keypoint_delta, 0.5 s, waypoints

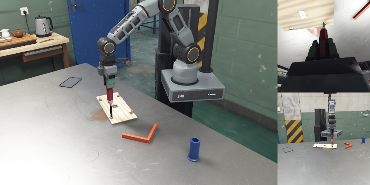R -150 514 1065, 0 100 -1, 45 0 -89, 28. Base. Camera 1477, -1 47 88, 100 2 0

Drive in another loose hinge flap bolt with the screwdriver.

R497501501512500476487500527 B500500500
